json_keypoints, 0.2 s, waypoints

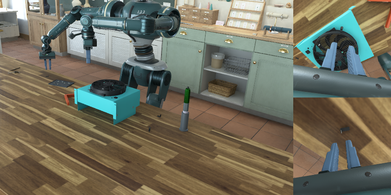R 277 -659 62, 0 0 -100, 81 -59 0, 16. L 513 18 306, 0 0 -100, -70 -71 0, 22. Base. Camera 1641 1207 770, -75 -53 -38, -59 80 5
{"right": {"points": [277.3, -658.7, 182.2, 262.4, -648.0, 62.2, 291.8, -669.3, 62.2]}, "left": {"points": [513.3, 17.9, 425.6, 498.2, 2.5, 305.7, 527.8, 32.6, 305.5]}, "base": [0.0, 0.0, 0.000]}

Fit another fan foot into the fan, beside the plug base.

{"right": {"points": [281.5, -653.9, 177.2, 265.5, -642.2, 57.2, 297.1, -665.5, 57.2]}, "left": {"points": [513.3, 17.9, 425.6, 498.3, 2.5, 305.7, 527.8, 32.6, 305.5]}}
